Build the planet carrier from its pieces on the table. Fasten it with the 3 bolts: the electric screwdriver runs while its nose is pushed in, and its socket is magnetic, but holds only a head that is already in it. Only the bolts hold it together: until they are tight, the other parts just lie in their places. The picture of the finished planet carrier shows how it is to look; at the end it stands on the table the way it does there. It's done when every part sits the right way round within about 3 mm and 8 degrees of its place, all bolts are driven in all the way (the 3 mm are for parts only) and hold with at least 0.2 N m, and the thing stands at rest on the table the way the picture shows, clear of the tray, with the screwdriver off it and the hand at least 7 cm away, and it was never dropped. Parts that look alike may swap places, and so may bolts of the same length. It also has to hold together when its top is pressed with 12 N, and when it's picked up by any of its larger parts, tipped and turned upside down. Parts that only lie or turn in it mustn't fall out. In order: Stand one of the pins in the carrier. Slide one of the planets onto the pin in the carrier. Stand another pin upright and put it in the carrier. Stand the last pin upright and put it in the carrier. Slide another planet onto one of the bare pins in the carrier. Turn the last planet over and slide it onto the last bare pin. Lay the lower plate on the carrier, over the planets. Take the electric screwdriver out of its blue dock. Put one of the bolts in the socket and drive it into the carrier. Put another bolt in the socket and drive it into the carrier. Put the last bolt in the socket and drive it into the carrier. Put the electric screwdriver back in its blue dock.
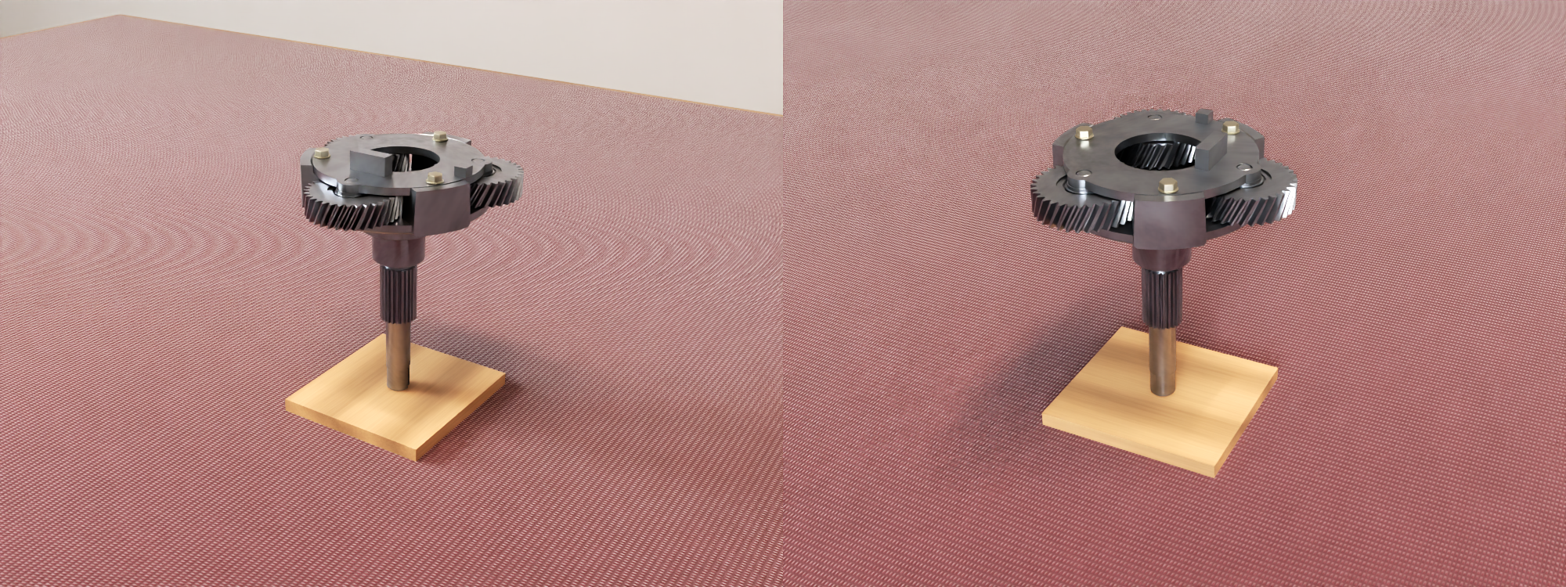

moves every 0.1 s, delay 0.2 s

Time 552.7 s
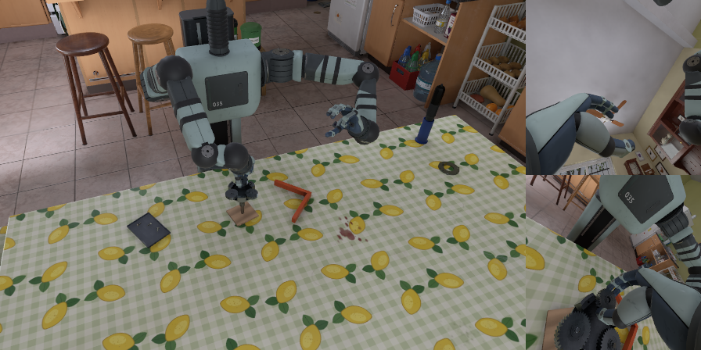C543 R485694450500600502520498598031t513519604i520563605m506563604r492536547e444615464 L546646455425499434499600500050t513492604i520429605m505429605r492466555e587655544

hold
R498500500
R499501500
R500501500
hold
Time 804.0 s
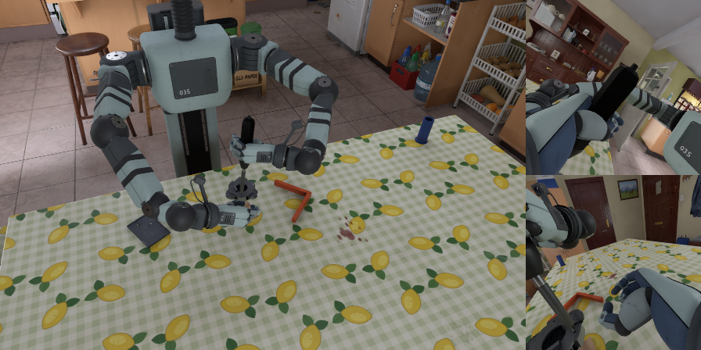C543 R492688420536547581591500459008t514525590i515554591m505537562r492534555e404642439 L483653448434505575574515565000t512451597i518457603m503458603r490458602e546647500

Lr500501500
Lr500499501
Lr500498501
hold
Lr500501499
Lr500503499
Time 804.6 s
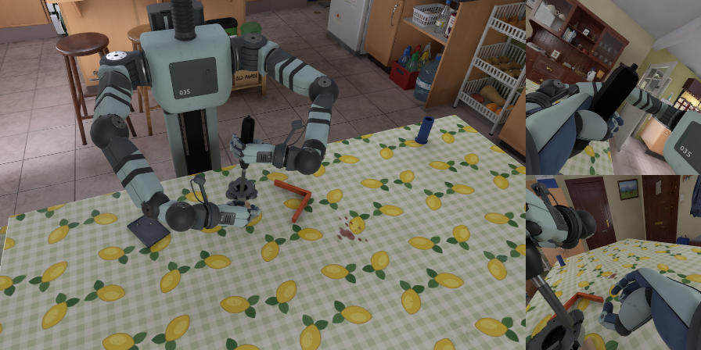C543 R492688420536547581591500459008t514525590i515554591m505537562r492534555e404642439 L483653448434505575574515565000t512451597i518457603m503458603r489458603e546647500

Lr500503499
Lr500501499
Lr500498500
hold
Lr500501500
Lr501503499
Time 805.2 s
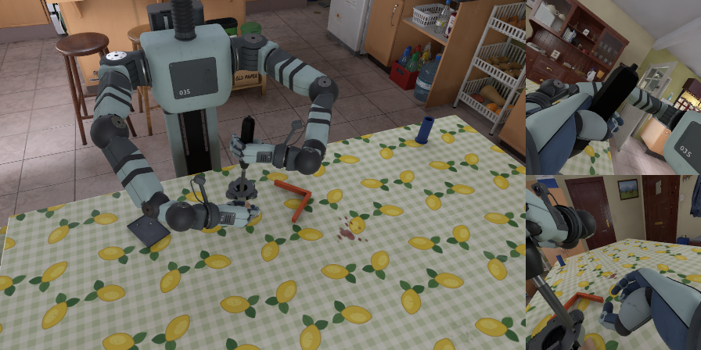C543 R492688420536547581591500459008t514525590i515554591m505537562r492534555e404642439 L483653448434505575574515565000t512451597i518457603m503458603r489458602e546647500

L499499502
L499500502
hold
L499500501
hold
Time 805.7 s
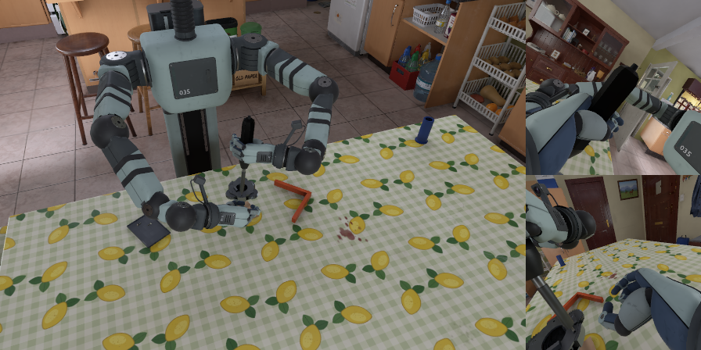C543 R492688420536547581591500459008t514525590i515554591m505537562r492534555e404642439 L483653448434505575574515565000t512451597i518457603m503458603r490460601e546647500

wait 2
L499499502
L499500502
hold
L499500501
hold
L499500502
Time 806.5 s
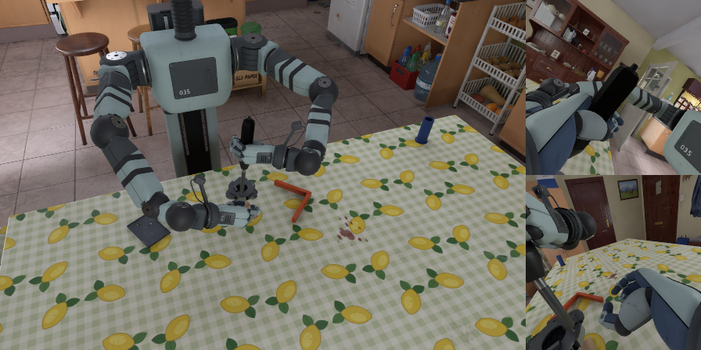C543 R492688420536547581591500459008t514525590i515554591m505537562r492534555e404642439 L483654448434505575574515565000t512451597i518457603m503458603r490460601e545647500

L499500502
hold
L499499501
L499499501
L499500501
hold
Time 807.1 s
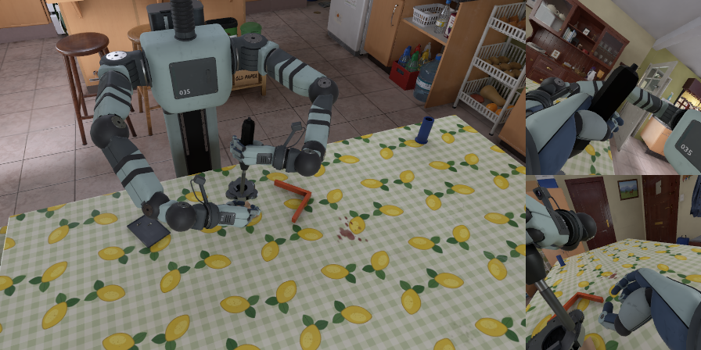C543 R492688420536547581591500459008t514525590i515554591m505537562r492534555e404642439 L483654448434505575574515565000t512451597i518457603m503458603r490460601e545647500

L499499502
Lr499500500
hold
hold
Lr500500501
Lr500499501
hold
Lr500499500
hold
Lr500501499
Lr501503499
hold
hold
Lr500501500
hold
hold
Lr500499500
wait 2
Lr500503499
hold
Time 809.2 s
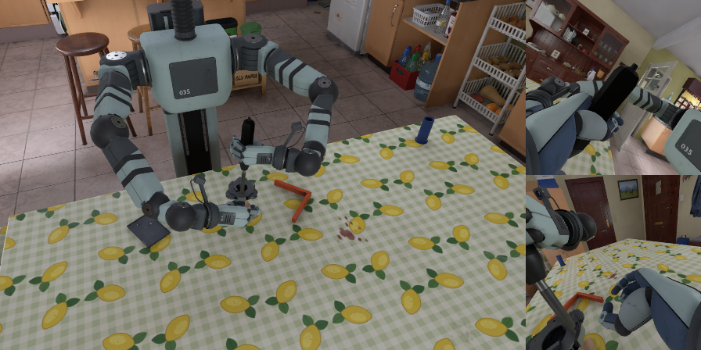C543 R492688420536547581591500459008t514525590i515554591m505537562r492534555e404642439 L483654448434505575574515565000t512451597i518457603m503458603r489459602e545647500

hold
Lr500499501
Lr500497501
hold
Lr500501499
Lr501504498
Lr501505498
Lr501503499
Lr500501500
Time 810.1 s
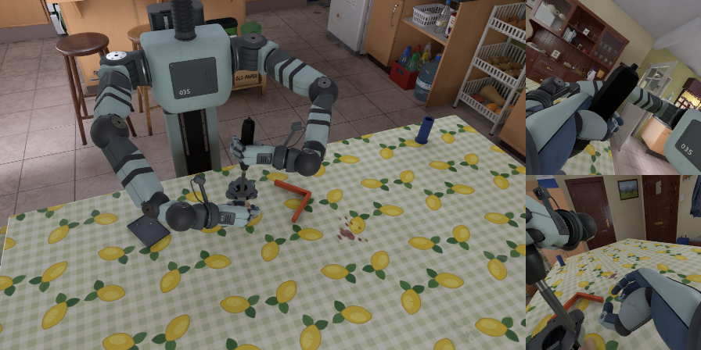C543 R492688420536547581591500459008t514525590i515554591m505537562r492534555e404642439 L483654448434505575574515565000t512451597i518457603m503458603r489459602e545647500

Lr500499501
hold
hold
hold
hold
Lr500501499
hold
hold
Lr500502499
hold
hold
Lr500500501
Lr500499501
hold
Lr500499500
Lr500500499
Lr500501499
Lr501503499
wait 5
L500499502
hold
L500499502
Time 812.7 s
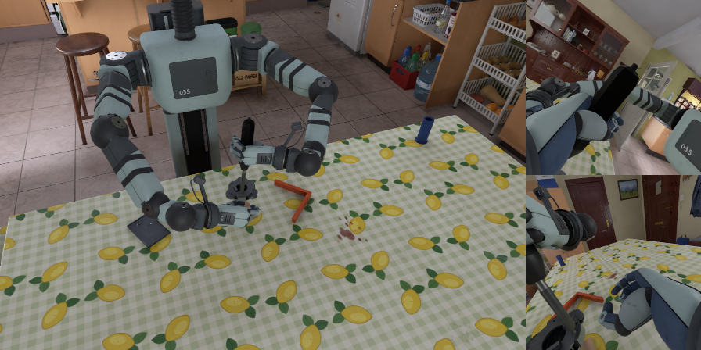C543 R492688420536547581591500459008t514525590i515554591m505537562r492534555e404642439 L483654448434505575574515565000t512451597i518457603m503458603r490460602e546647500

L500499503
L501498503
hold
L500499502
L500500503
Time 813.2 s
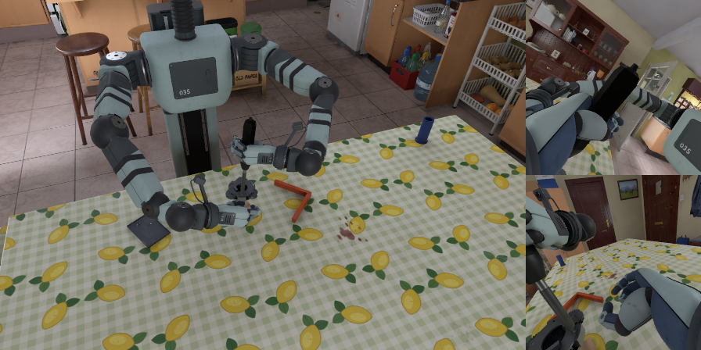C543 R492688420536547581591500459008t514525590i515554591m505537562r492534555e404642439 L484654449434505575574516565000t512451597i518457603m503458603r490460602e546647501

L499499502500500499500
L497498499502500498500
L494498495504500496500r500501500
L492498494504500495500
L492498494504500495500
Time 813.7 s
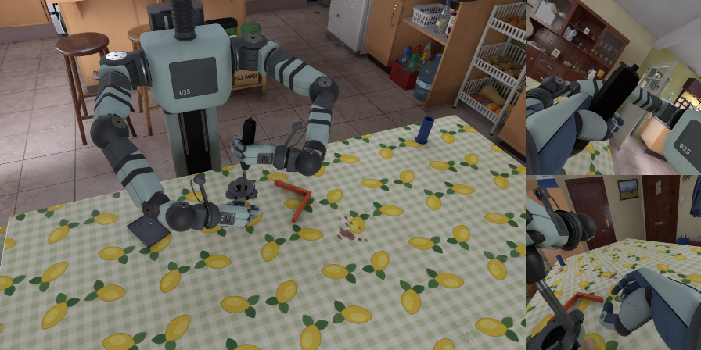C543 R492688420536547581591500459008t514525590i515554591m505537562r492534555e404642439 L483654448434504575575512565000t512451597i518457603m503458603r489459602e545647500

L493498494504500495500r500499500
L493498494504500495500
L492499494504500495500r500500499
L493499495504500496500r500503499
L496499498
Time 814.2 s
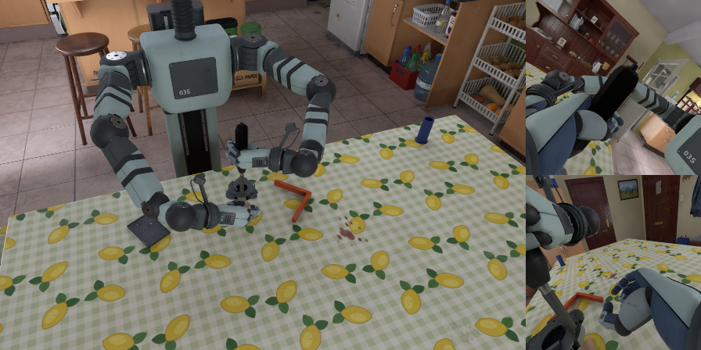C543 R492688420536547581591500459008t514525590i515554591m505537562r492534555e404642439 L479654444434502576576500566000t512451597i518457603m503458603r489458602e542644496

L498499500r500501500
Lr500499501
Lr500498501
L499499502
Lr500501500
Lr500502499
L499498501499500499500
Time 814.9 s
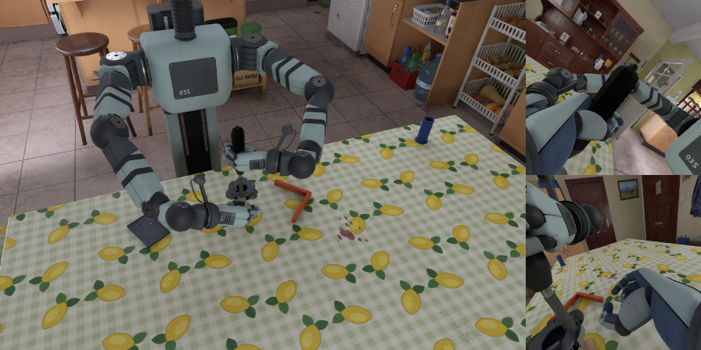C543 R492688420536547581591500459008t514525590i515554591m505537562r492534555e404642439 L478654443434502576575498566000t512451597i518457603m503458603r489458603e542644496

Lr501500500
L499499502r500499500
Lr501500500
Lr500503499
hold
hold
